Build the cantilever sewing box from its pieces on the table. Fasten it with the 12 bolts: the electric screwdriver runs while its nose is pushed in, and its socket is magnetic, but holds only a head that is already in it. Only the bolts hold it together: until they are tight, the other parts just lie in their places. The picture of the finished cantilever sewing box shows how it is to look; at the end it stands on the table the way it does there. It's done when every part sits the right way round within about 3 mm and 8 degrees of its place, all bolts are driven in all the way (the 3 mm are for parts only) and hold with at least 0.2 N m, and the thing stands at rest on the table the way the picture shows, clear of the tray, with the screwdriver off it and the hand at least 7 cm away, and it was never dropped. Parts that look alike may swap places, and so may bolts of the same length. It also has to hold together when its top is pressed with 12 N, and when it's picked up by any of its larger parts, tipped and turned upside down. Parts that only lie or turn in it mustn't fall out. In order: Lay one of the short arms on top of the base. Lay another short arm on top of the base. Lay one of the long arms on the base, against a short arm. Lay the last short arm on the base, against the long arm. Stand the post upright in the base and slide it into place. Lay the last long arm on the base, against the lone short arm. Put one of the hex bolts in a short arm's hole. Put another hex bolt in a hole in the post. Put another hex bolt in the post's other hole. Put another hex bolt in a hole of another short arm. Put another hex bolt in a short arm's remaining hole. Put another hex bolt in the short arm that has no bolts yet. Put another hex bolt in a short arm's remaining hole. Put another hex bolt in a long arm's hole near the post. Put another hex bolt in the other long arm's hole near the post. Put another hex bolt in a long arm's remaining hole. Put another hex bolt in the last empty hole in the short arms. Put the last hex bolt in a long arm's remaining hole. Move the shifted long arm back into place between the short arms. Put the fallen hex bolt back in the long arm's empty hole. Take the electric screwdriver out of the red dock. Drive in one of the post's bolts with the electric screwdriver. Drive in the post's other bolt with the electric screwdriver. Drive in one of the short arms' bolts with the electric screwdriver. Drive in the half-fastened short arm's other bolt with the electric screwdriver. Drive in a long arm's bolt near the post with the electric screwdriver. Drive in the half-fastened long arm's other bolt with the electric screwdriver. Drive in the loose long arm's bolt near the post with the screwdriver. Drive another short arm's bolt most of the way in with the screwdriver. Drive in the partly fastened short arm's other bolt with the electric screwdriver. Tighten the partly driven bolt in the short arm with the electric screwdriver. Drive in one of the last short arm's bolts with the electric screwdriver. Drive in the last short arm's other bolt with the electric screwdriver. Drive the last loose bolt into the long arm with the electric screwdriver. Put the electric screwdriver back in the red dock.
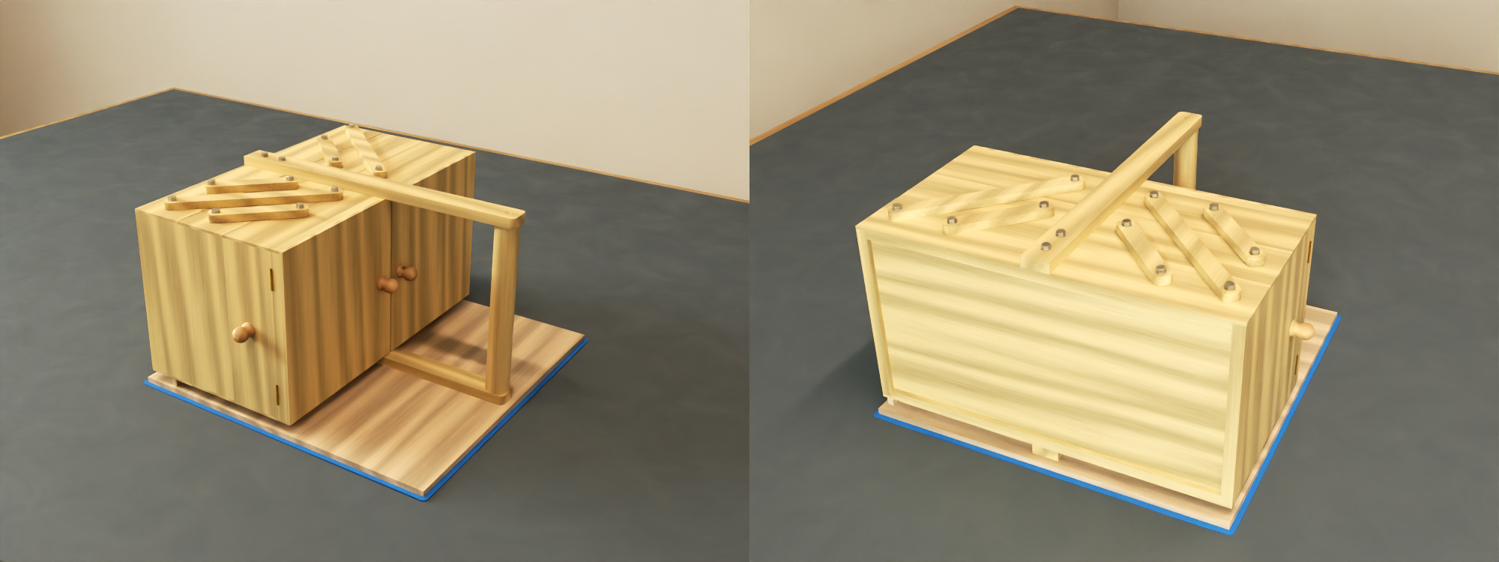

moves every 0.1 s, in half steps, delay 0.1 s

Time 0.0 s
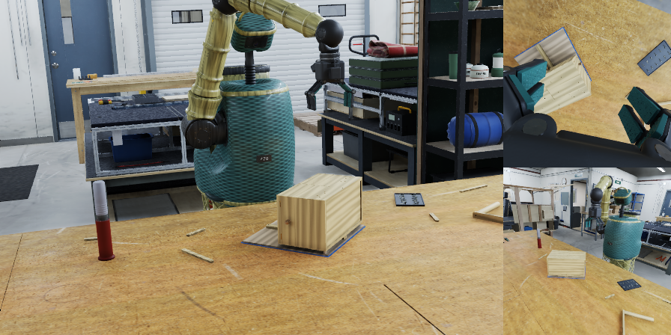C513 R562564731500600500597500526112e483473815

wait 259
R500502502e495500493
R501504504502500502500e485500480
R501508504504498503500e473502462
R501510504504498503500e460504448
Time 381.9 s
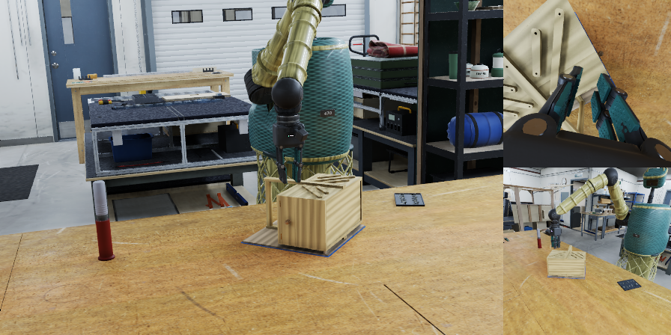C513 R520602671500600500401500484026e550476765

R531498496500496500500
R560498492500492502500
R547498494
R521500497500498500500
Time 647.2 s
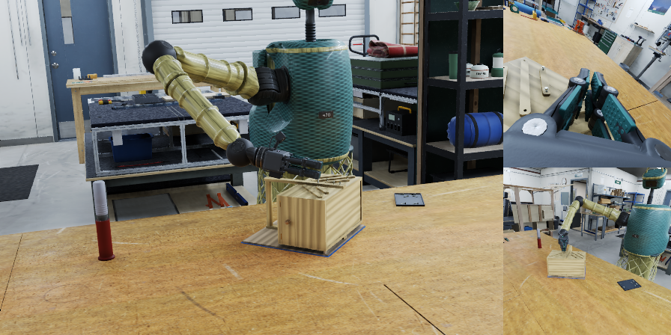C513 R543602679593520469470490405006e424521771

R500504500498500500500
hold
hold
hold
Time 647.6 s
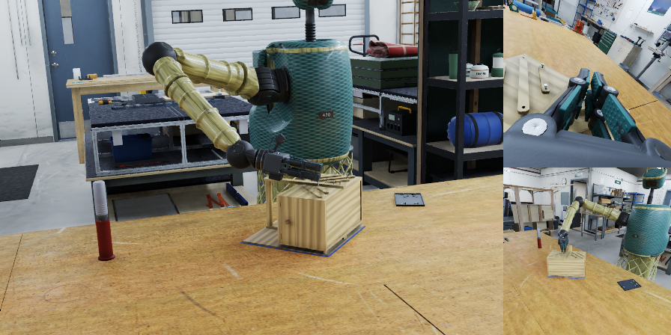C513 R543603679593519469470489405006e424522771

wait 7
R502500500
R502502500
hold
R502502502
R502502502
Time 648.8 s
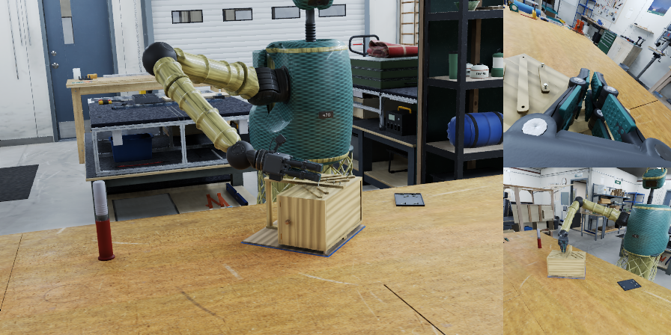C513 R543603679593519469470489405006e424522770

R502502500
R500502500
hold
hold
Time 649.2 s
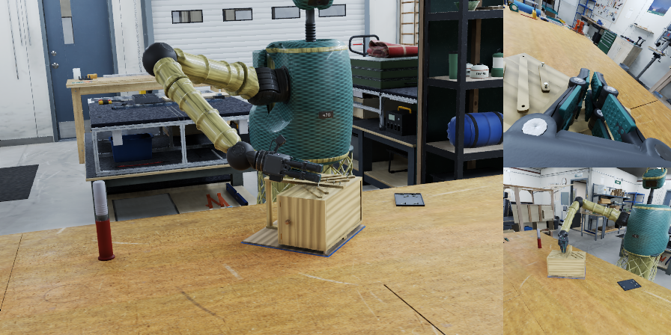C513 R543604679593519469470489405006e424522770

hold
hold
Re523472491
hold
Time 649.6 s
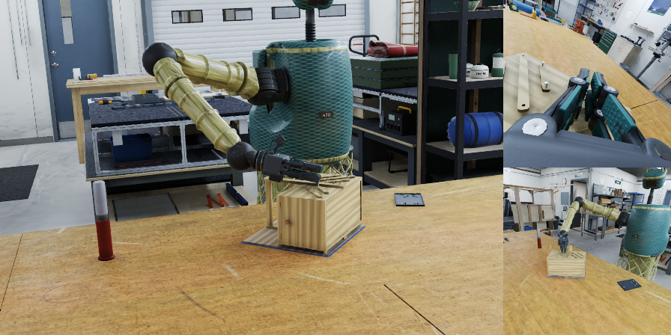C513 R543604679593519469470489405006e424522770

hold
hold
hold
R502502500
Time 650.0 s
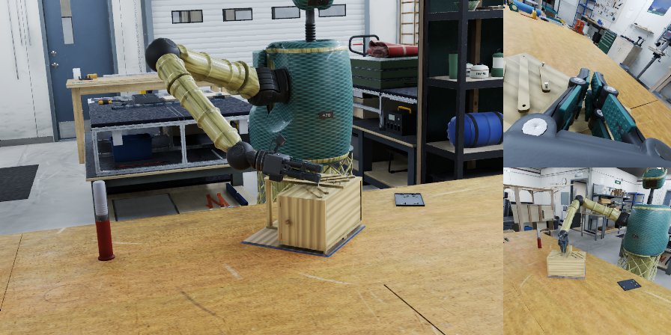C513 R543604679593519469470489405006e427519769

hold
R502500500
R500500500
hold
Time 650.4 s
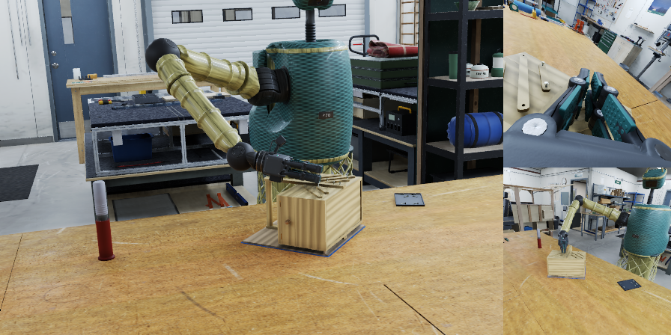C513 R543604679593519469470489405006e427519769

R502500502
R502500502
hold
Re511486495
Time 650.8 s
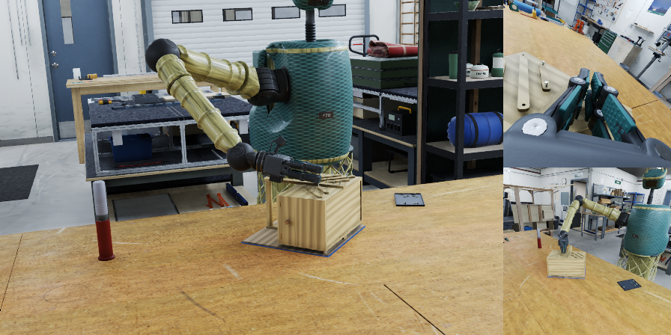C513 R543604679593519469470489405006e427519769

hold
hold
hold
hold
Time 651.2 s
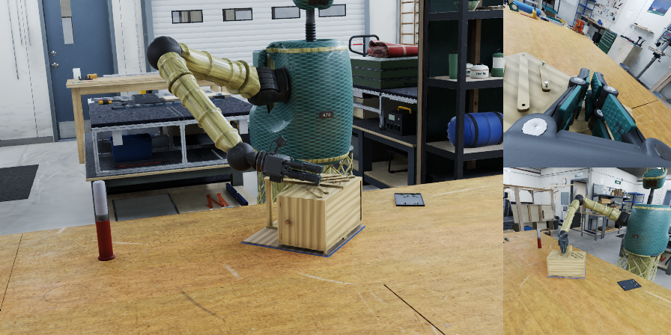C513 R543604679593519469470489405006e429517768

hold
R502502500
R502504500
R500506500
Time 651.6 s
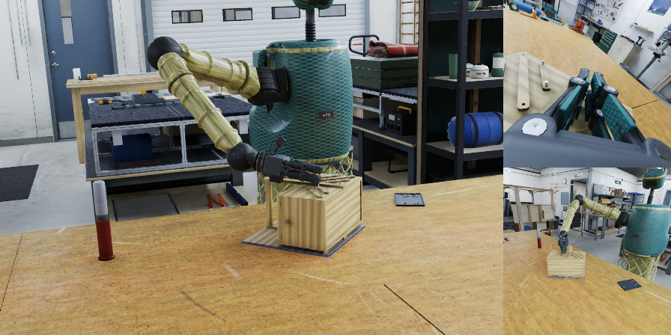C513 R543605679593519469470489405006e429518768

R500506502
R500504502
hold
R502502500
